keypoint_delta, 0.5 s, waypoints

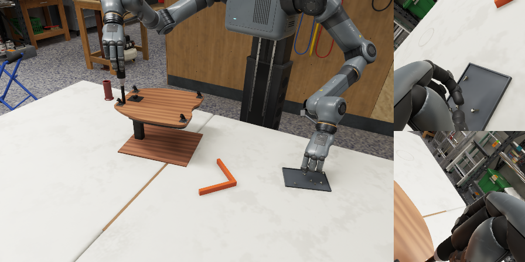R -253 322 906, 1 99 -13, 10 -13 -99, 19, tips 11 27 123, 25 64 124, 6 62 124, -14 43 57. L 402 613 731, 9 100 -2, 55 -3 84, 0, tips 17 -35 107, 25 -58 109, 6 -44 75, -13 -40 67. Base. Camera 1406, 1 54 84, 100 -2 0

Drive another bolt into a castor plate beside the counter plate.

R502464498504498487502502517t510537484i499484495m500484493r500499500 L498525510497502488486500485t500500500i500500500m500500500r500500500 B500500500
